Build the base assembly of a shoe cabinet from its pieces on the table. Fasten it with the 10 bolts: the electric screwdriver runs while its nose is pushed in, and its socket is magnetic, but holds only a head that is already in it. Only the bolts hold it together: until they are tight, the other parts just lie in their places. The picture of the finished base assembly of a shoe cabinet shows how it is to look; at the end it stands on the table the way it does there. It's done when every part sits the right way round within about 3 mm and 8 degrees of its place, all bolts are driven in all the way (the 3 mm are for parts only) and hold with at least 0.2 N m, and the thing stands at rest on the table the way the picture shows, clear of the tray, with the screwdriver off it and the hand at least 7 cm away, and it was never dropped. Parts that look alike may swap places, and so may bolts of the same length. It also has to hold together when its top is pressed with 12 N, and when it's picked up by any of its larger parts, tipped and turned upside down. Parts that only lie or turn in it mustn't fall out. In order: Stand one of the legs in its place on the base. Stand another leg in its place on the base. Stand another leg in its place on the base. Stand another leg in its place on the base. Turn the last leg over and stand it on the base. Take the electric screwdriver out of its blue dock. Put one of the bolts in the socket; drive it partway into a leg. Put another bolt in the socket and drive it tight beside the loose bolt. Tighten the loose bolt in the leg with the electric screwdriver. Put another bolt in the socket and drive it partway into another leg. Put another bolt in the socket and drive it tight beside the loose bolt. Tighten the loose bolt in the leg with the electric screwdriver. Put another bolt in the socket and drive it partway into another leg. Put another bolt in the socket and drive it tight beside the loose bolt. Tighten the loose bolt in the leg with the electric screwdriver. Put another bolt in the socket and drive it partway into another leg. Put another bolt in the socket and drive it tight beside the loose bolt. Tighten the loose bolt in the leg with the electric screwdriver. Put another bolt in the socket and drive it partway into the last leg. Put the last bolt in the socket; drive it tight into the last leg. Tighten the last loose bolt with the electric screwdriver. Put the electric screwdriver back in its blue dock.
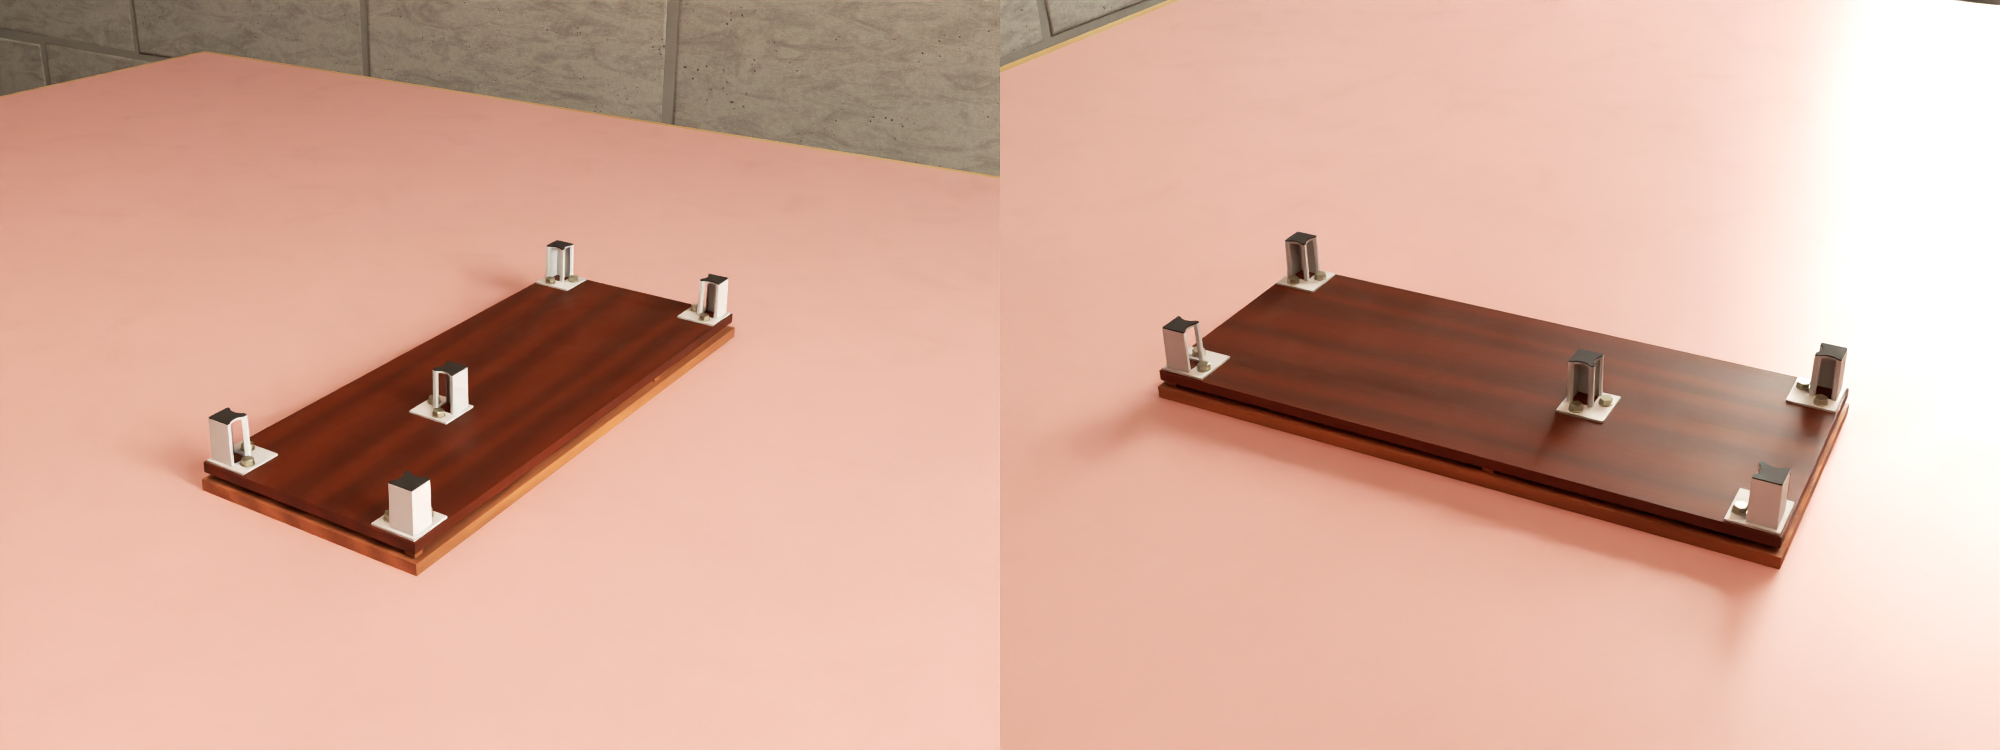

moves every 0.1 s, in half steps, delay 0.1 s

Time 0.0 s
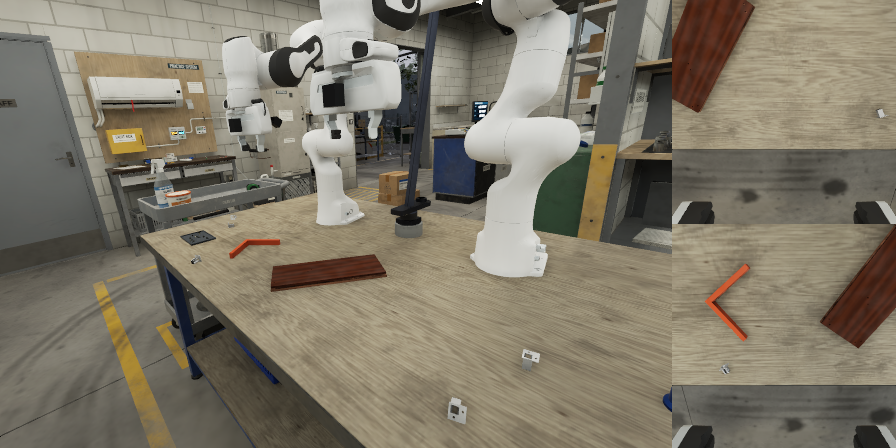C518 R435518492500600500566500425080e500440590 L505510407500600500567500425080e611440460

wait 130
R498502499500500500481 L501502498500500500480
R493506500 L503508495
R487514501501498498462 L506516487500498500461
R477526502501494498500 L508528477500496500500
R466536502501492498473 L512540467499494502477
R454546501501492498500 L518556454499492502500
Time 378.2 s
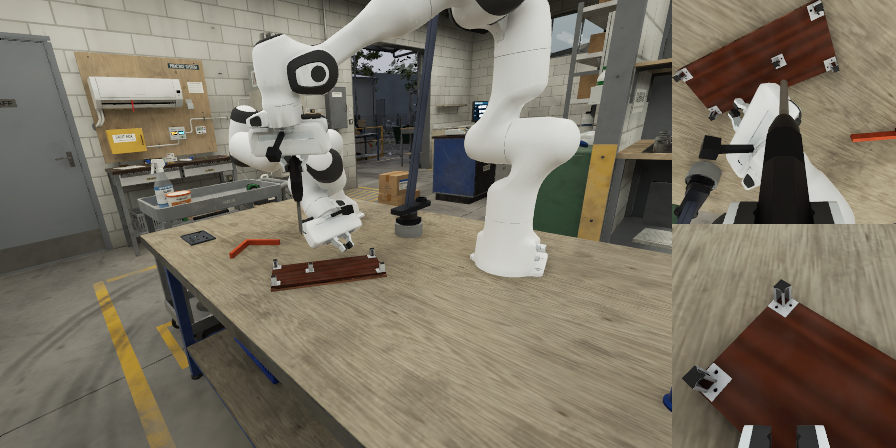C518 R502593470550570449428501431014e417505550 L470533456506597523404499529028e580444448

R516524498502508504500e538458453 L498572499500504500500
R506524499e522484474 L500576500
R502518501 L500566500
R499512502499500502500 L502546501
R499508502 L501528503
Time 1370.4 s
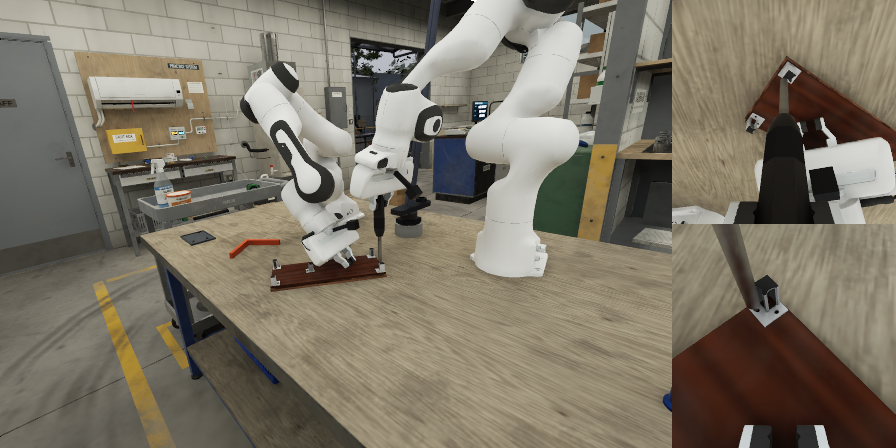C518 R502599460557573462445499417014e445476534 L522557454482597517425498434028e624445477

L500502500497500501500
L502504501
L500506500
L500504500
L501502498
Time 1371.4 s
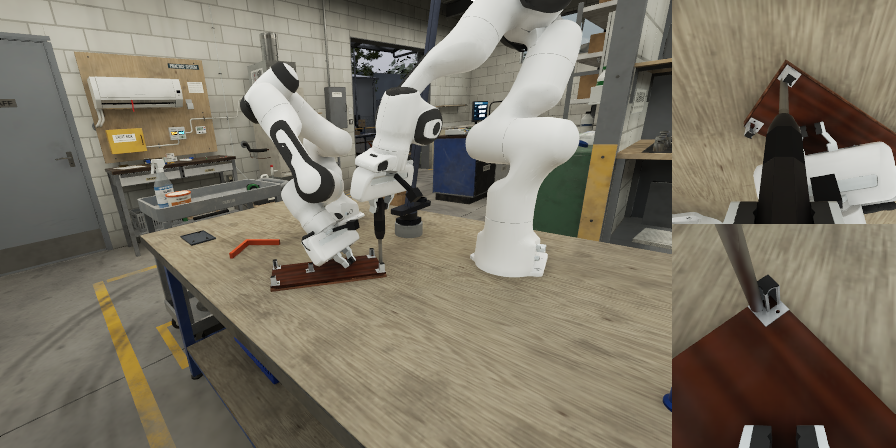C518 R502599460557573462445499417014e445476534 L522559454482597516425497434028e623444477

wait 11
Le499484432
hold
hold
R502508501
hold
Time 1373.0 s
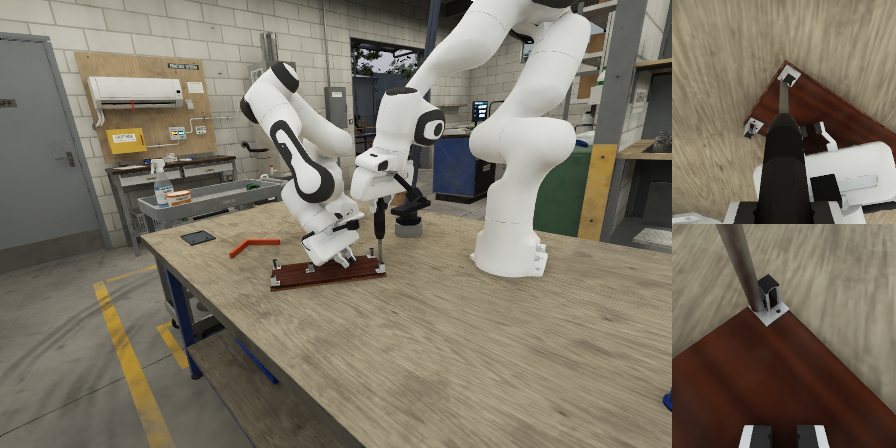C518 R502599460557573462445499417014e445476534 L522559454482597516425497434028e623442468

hold
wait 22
L501498503
L501494503499498502500
L501496503
L499498502
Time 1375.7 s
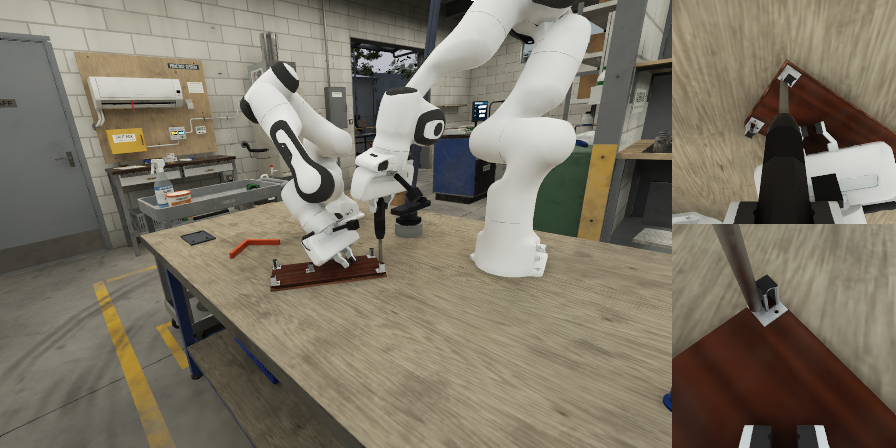C518 R502599460557573462445499417014e445476534 L522558454482597515426496433028e624442469

L499500502
L498500499
L500502500
L500502500
L500502500
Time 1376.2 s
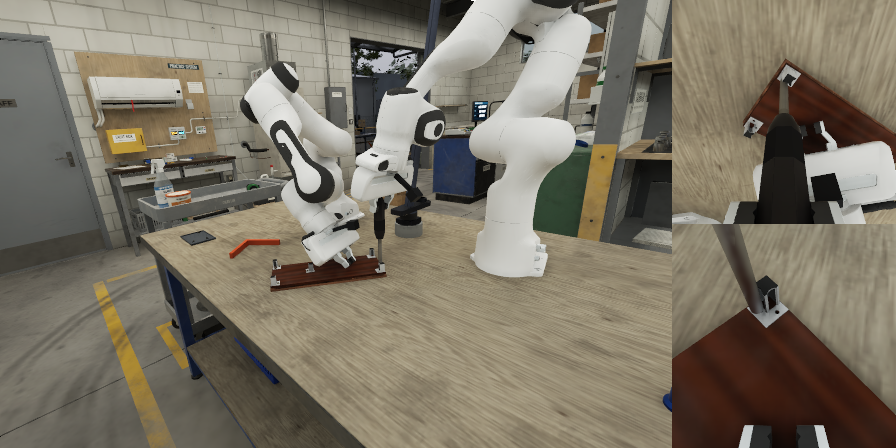C518 R502599460557573462445499417014e445476534 L522559455482597515426496433028e623442468

hold
hold
hold
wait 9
Le497494460
hold
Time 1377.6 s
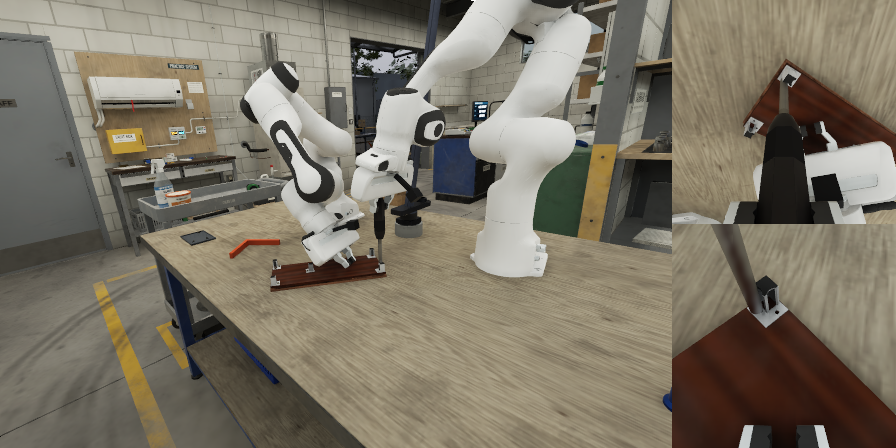C518 R502599460557573462445499417014e445476534 L522559455482597515426496433028e623442465

hold
R502508501
L500502500500500500500
hold
hold
hold
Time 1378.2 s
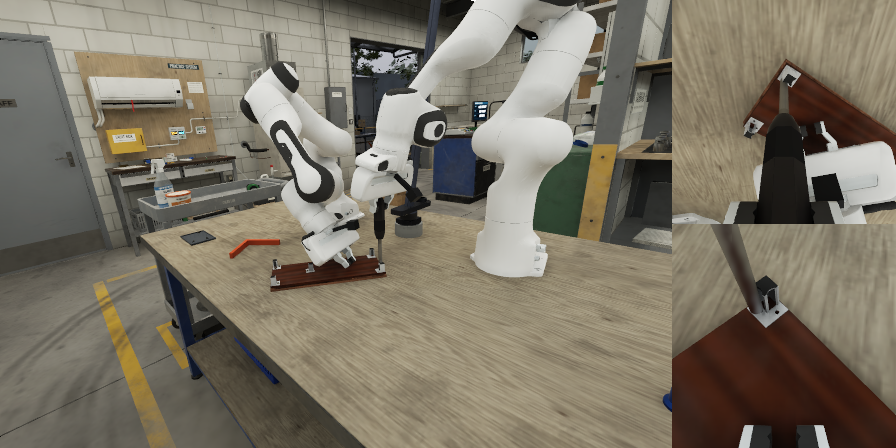C518 R502599460557573462445499417014e445476534 L522559455482597515426496433028e623441463

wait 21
L500506500
L500508500
L500510500
hold
hold
hold
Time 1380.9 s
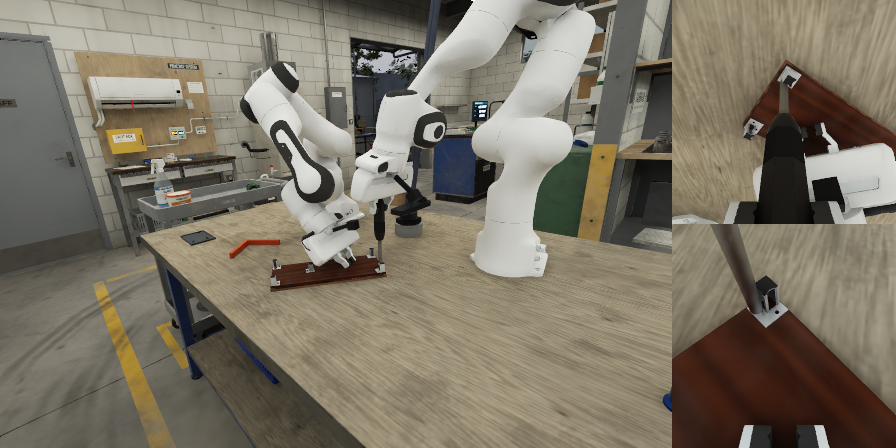C518 R502599460557573462445499417014e445476534 L522560455482597515426496433028e622441463

hold
hold
L500506500
hold
hold
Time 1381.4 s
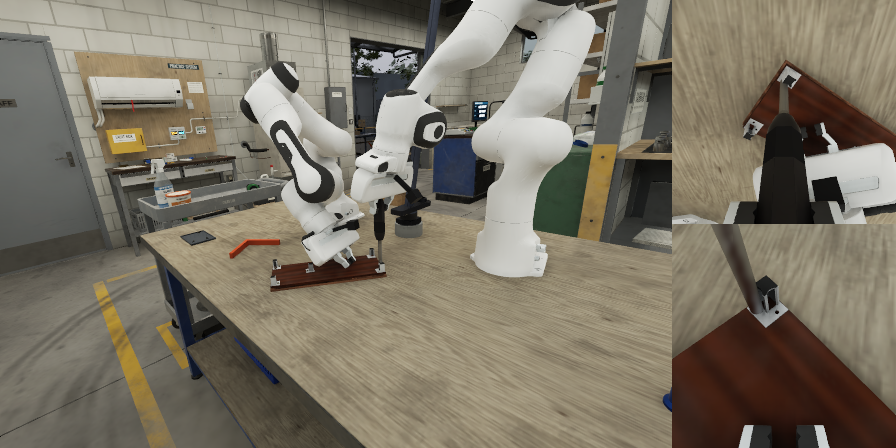C518 R502599460557573462445499417014e445476534 L522560455482597515426496433028e622441463

hold
hold
L500504500
L500502500
L500500500
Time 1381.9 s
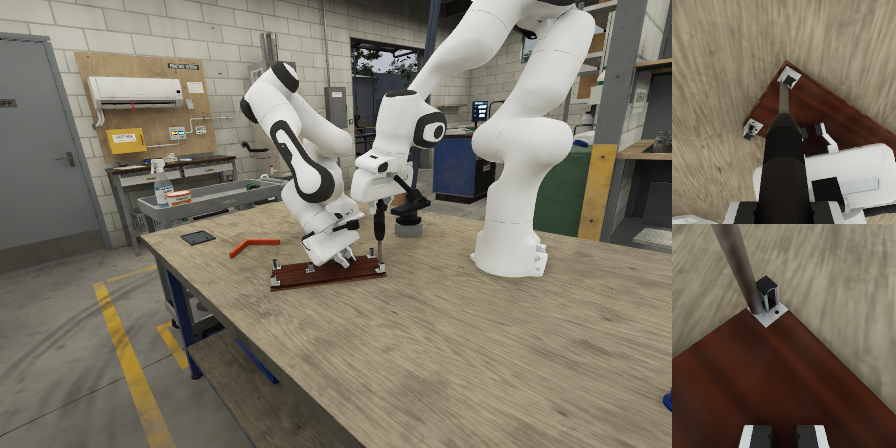C518 R502599460557573462445499417014e445476534 L522560455482597515426496433028e622441463

L502498501
hold
hold
L501500498
hold
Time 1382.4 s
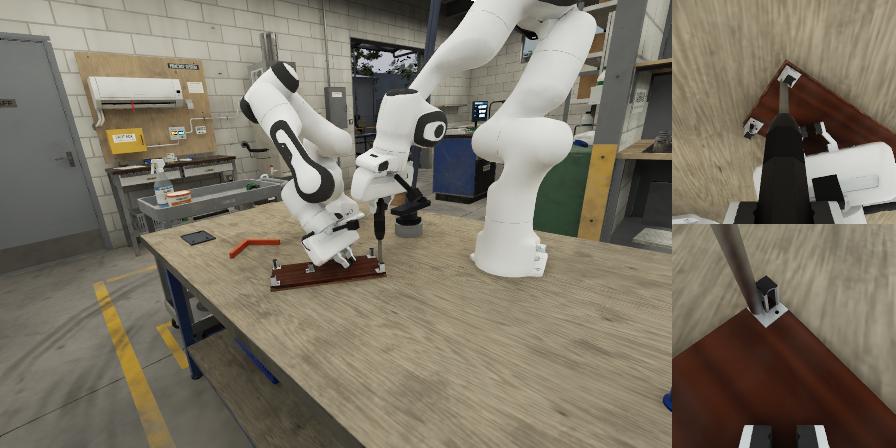C518 R502599460557573462445499417014e445476534 L522559455482597515426496433028e623441463

hold
hold
hold
hold
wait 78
L500498500
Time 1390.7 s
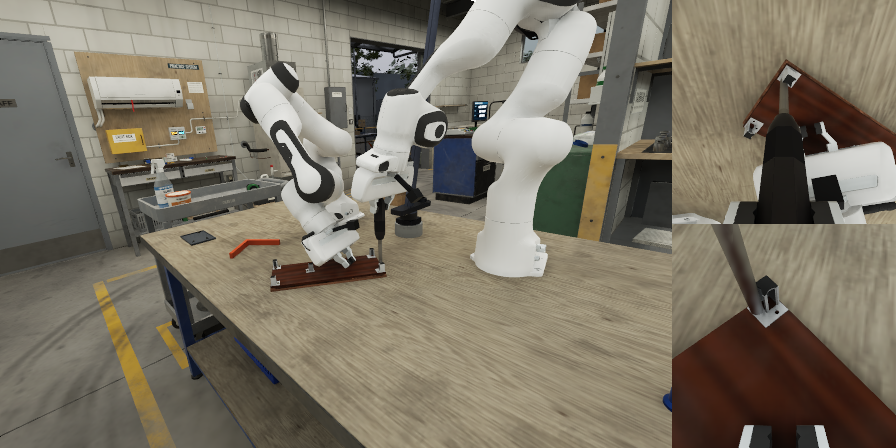C518 R502599460557573462445499417014e445476534 L522559455481597515426496433028e623441463

L499496502
L499492502501500498500
L499484502502500497500
L501472503
L499464502501500498500
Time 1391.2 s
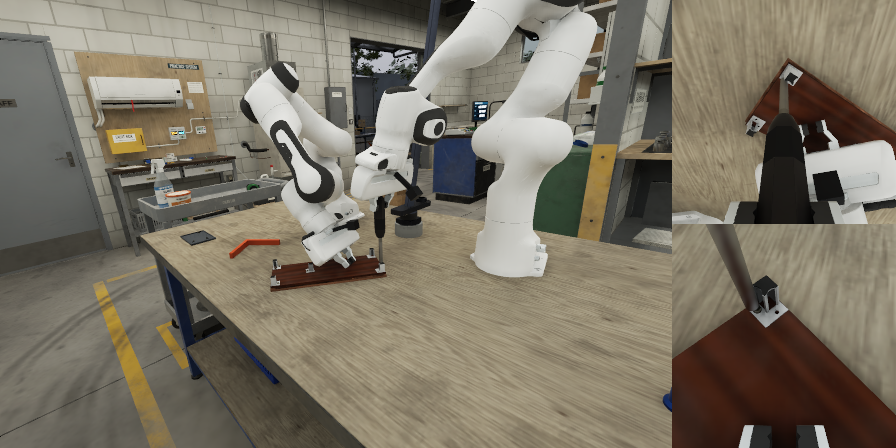C518 R502599460557573462445499417014e445476534 L522557455483597516426498433028e624442464

R500502500 L499458502501500498500
R499494502 L499456502
R490478505 L500462500
R480464509500496500503 L500470500
R463460517501490503503 L500484500
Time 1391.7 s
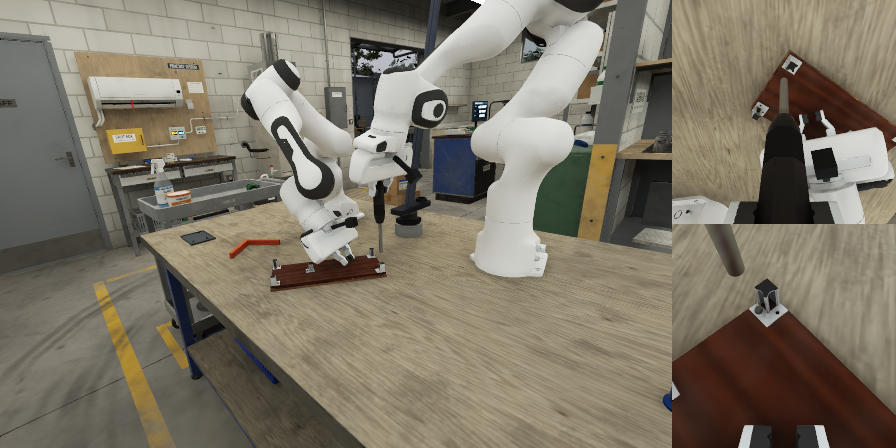C518 R500595460558573462445500416014e447470538 L522547455484597516426499433028e635445467

R449462527502486504503
R429472540505480508495 L500498500
R418484549505474510494
R406494556506470513500
R403500558506468513500
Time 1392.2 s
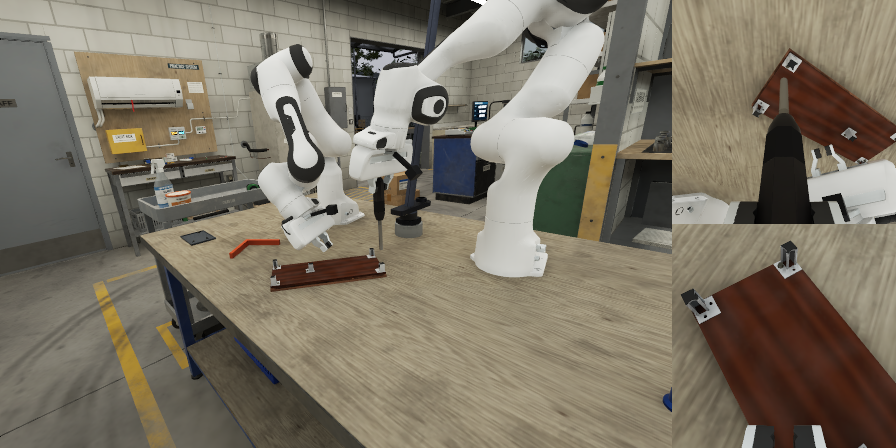C518 R481589471558578477463500407011e456456549 L522546455484597517426499433028e635445467

R404504560506468513500
R404508560505468515500
R405508558502468516500
R404506557502468516500
R404504557502468516500
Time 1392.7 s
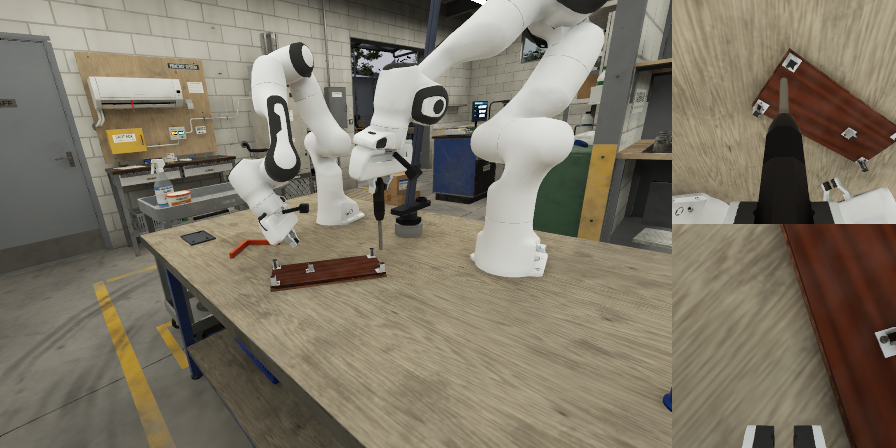C518 R459590485552585494489499401011e456453554 L522546455484597516426499433028e635445467

R405504558500468514500
R406506556500468514500
R405504555499468516500
R402504556497468515500
R402504556497468515500
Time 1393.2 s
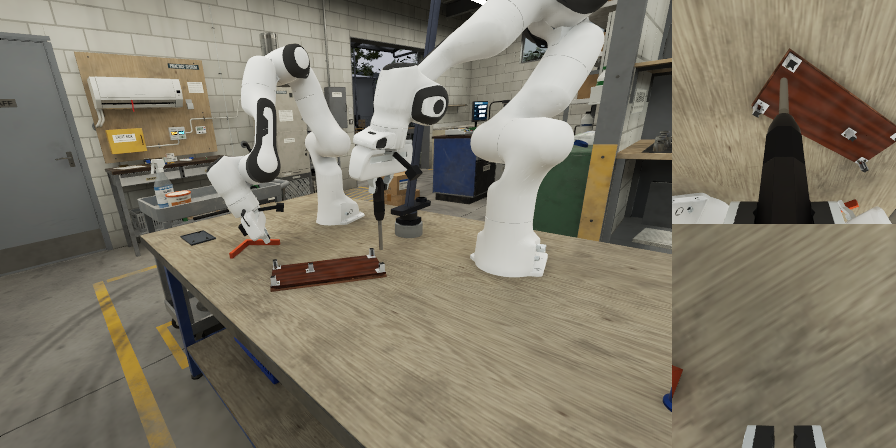C518 R433591500540591507519500402011e454452558 L522546455484597516426499433028e635445467

R405506555497468515500
R406508553495468516500
R403508554493468515500
R404508552493468515500
R402504551493468515500
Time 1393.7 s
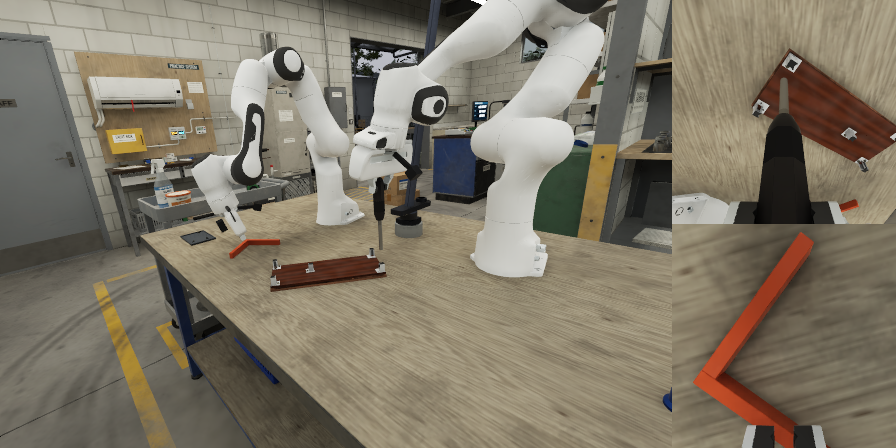C518 R406592516524596513549500413011e448454563 L522546455484597516426499433028e635445467

R401504553491468513500e470510524
R400506555490468512500
R400508555490470512500
R403504554490470512500
R406504553490468512500
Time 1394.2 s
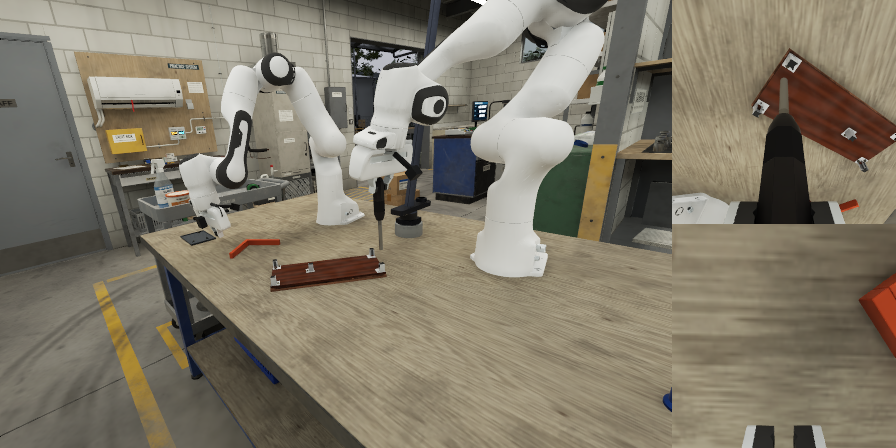C518 R382594529512599511571500429011e442456568 L522546455484597516426499433028e635445467

R405504551488468511500
R405508551489470510500
R415510547490474508500
R432516542491478506500
R452520531492484505500
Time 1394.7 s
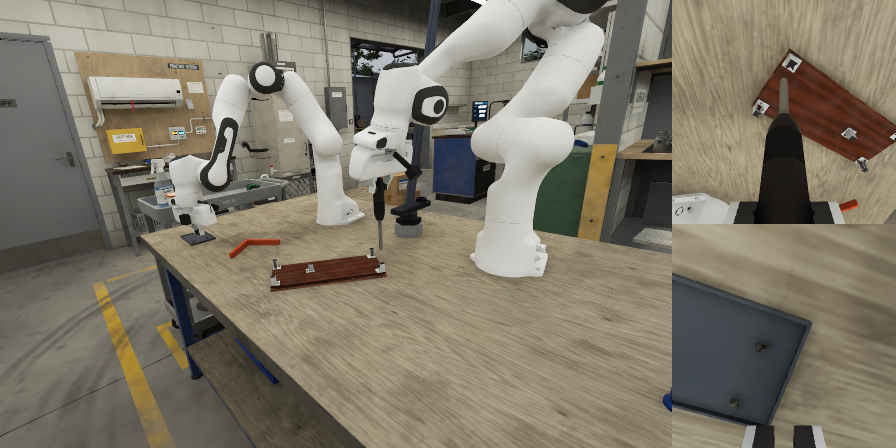C518 R357596543502600503588500453011e431463577 L522546455484597516426499433028e635445467

R466522519493490503500
R481518507495494504500
R494516501
R498510499
hold
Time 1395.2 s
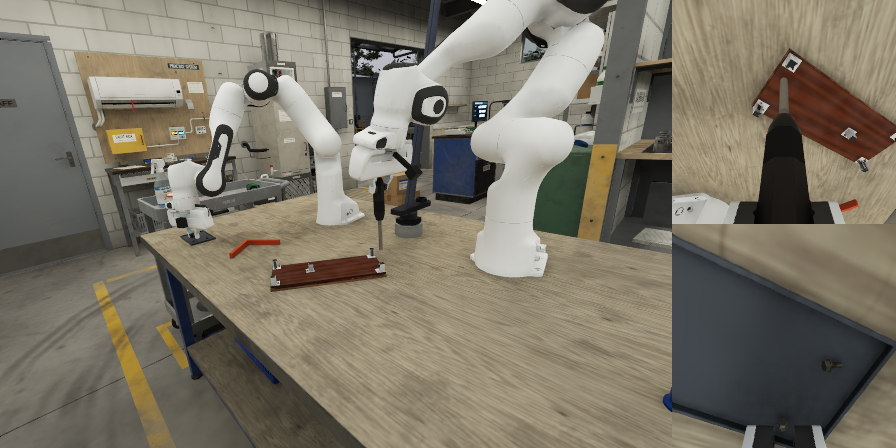C518 R353600546500600500591500458011e427467579 L522546455484597516426499433028e635445467

hold
hold
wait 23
R500502500
R499504502501500498500
R499506502
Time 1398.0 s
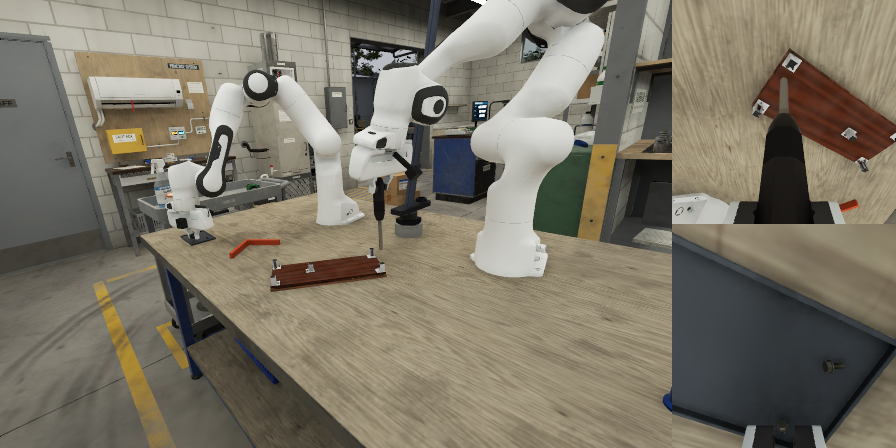C518 R352601546500600500591500458011e426467579 L522546455484597516426499433028e635445467

hold
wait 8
R499502502
hold
R500504500
hold
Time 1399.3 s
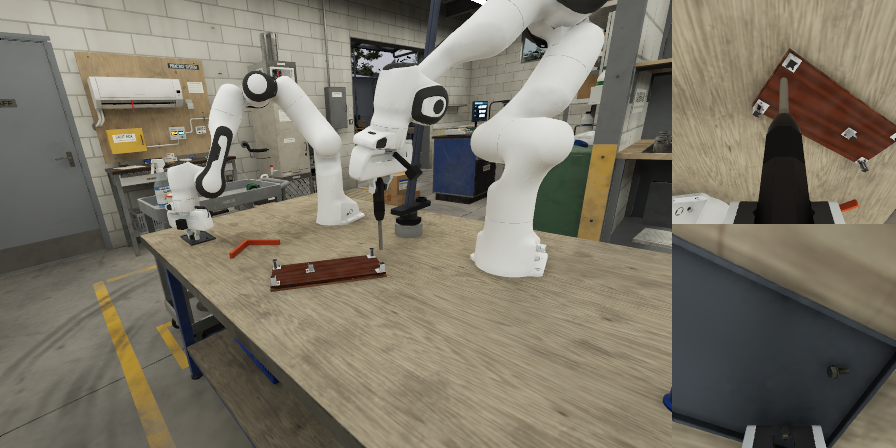C518 R352601546500600500591500458011e426468579 L522546455484597516426499433028e635445467

R500504500
hold
R502502501
hold
R500502500
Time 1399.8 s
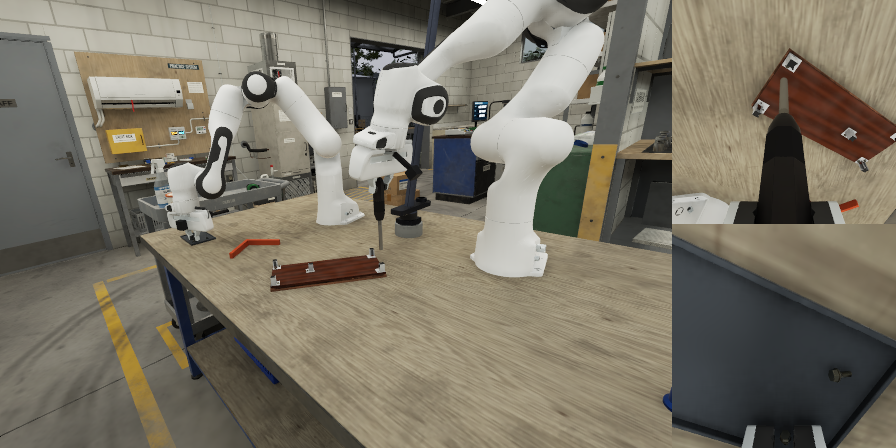C518 R352602546500600500591500458011e426468579 L522546455484597516426499433028e635445467

hold
R501502498
R501502498
hold
hold
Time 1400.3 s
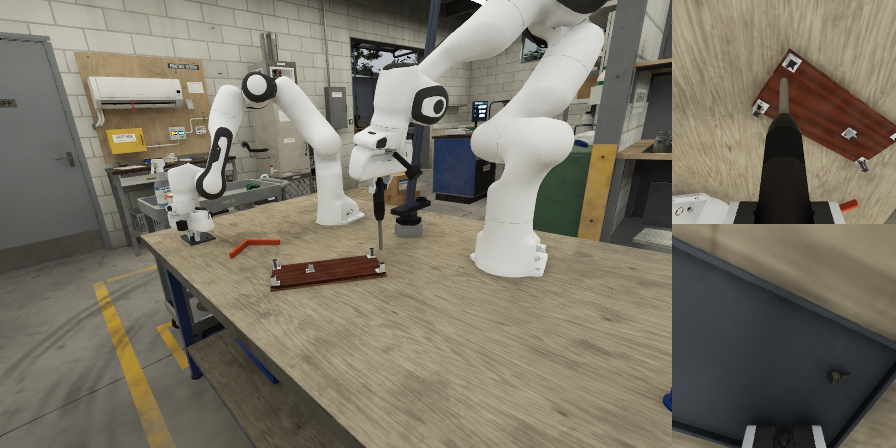C518 R352602546500600500591500458011e425469579 L522546455484597516426499433028e635445467

R498500499
hold
hold
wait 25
R500500500500500500497
hold
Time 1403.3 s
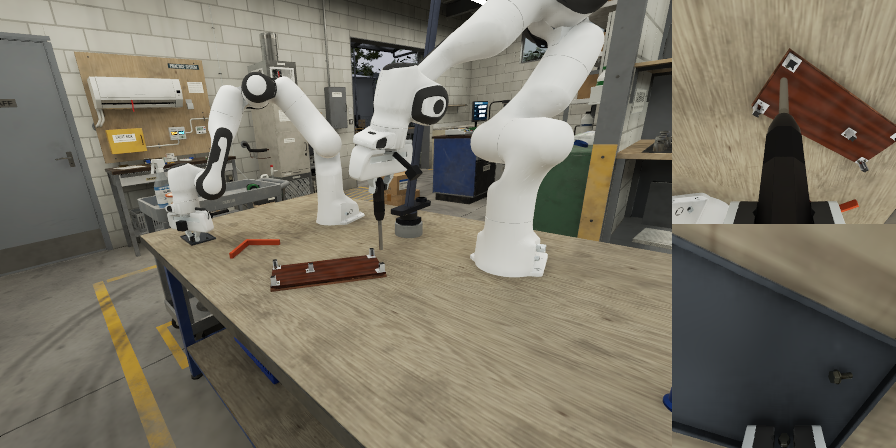C518 R352603546500600500591500458011e425469578 L522546455484597516426499433028e635445467

R500500500500500500508
R500500500500500500497
hold
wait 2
R499496502
R501492503
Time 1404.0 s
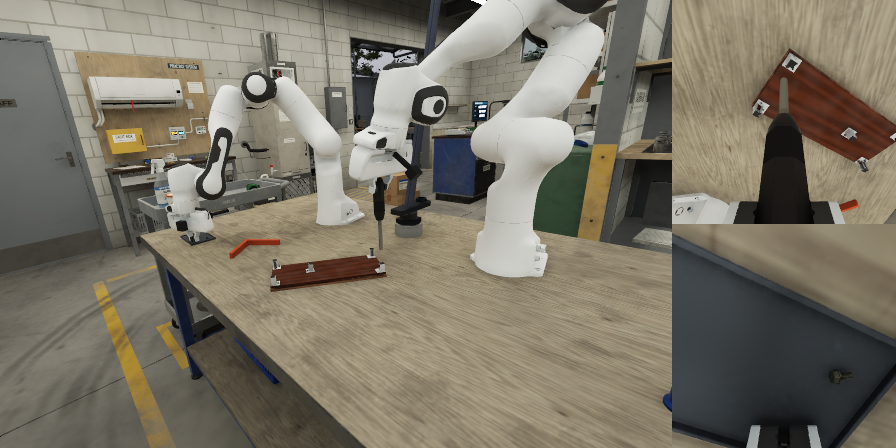C518 R352603546500600500591500458006e425469579 L522546455484597516426499433028e635445467

R501490506
R505494508
R509498515
R510498521
R509498520
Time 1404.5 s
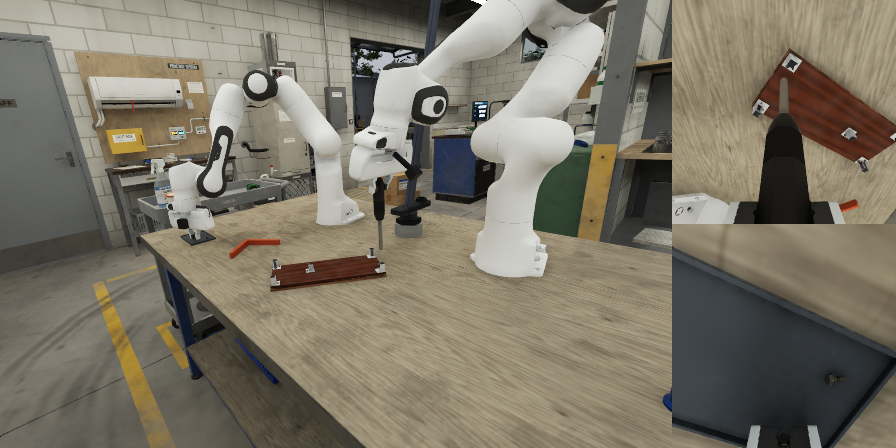C518 R354601549500600500591500458006e427467580 L522546455484597517426499433028e635445467

R506500513
R504504505
hold
R502506501
hold
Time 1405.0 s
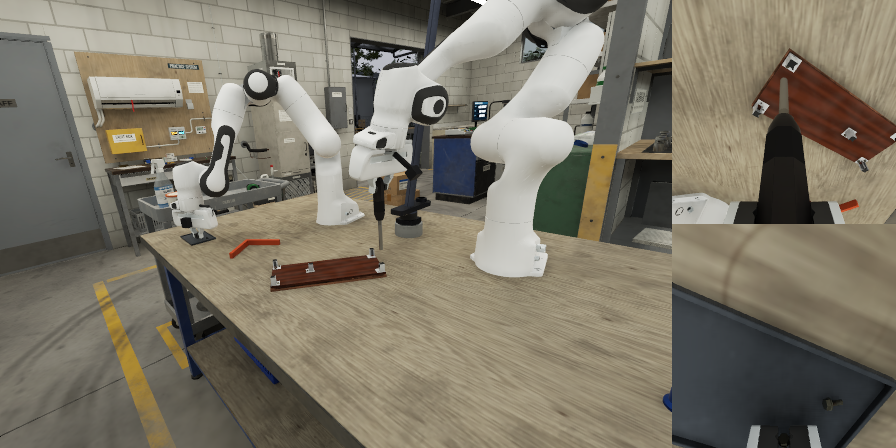C518 R355601551500600500591500458006e427466581 L522546455484597516426499433028e635445467

R500506500
hold
R502502501
hold
R500500500
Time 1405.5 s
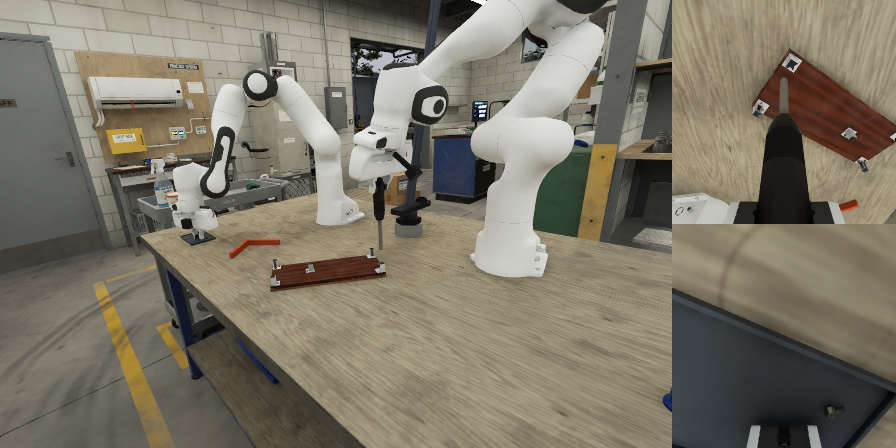C518 R355602551500600500591500458006e427467581 L522546455484597516426499433028e635445467

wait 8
R500500500500500500506
hold
R500500500502500501500
R500498500
R500494500
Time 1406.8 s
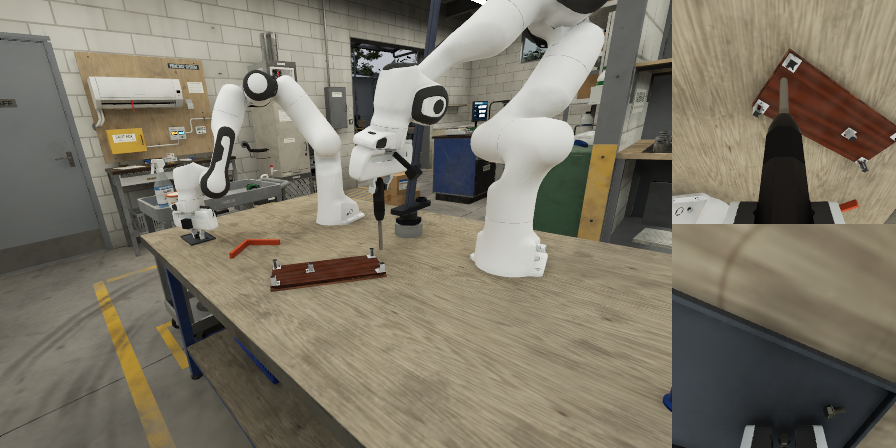C518 R355602551500600501591500458012e427467580 L522546455484597516426499433028e635445467

R499492497
R497492491
R494494487500500500503
R493494486
R493496486500500500497
